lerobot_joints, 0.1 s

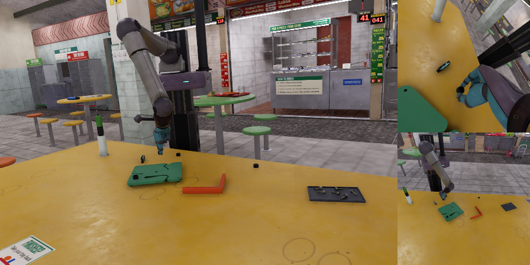R joints 15 75 26 94 135 -62 15, 384 -15 54, -1 0 -100, -91 -41 0, 7, tips 15 30 124, 15 61 125, 7 44 67, -10 42 59, -21 41 54. Torso joints 824. Base. Camera 1673 361 421, -96 -15 -22, -13 99 -8
{"j1.pos": 15.1, "j2.pos": 74.8, "j3.pos": 25.9, "j4.pos": 94.4, "j5.pos": 135.0, "j6.pos": -62.5, "j7.pos": 15.0, "grip.pos": 7, "thumb_x.pos": 15.5, "thumb_y.pos": 30.2, "thumb_z.pos": 124.0, "index_x.pos": 15.4, "index_y.pos": 60.9, "index_z.pos": 125.4, "middle_x.pos": 6.5, "middle_y.pos": 43.7, "middle_z.pos": 67.0, "ring_x.pos": -10.0, "ring_y.pos": 41.6, "ring_z.pos": 59.5, "little_x.pos": -21.3, "little_y.pos": 40.8, "little_z.pos": 54.0, "t1.pos": 823.6, "forward.pos": 0.0, "left.pos": 0.0, "turn_left.pos": 0.0}

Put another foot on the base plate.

{"j1.pos": 9.1, "j2.pos": 77.3, "j3.pos": 27.6, "j4.pos": 84.6, "j5.pos": 133.4, "j6.pos": -68.9, "j7.pos": 9.1, "grip.pos": 0, "thumb_x.pos": 16.2, "thumb_y.pos": 35.5, "thumb_z.pos": 123.0, "index_x.pos": 16.6, "index_y.pos": 55.0, "index_z.pos": 124.2, "middle_x.pos": 6.5, "middle_y.pos": 43.6, "middle_z.pos": 66.8, "ring_x.pos": -10.1, "ring_y.pos": 41.1, "ring_z.pos": 59.8, "little_x.pos": -20.9, "little_y.pos": 40.2, "little_z.pos": 54.4, "t1.pos": 823.1, "forward.pos": 0.0, "left.pos": 0.0, "turn_left.pos": 0.0}
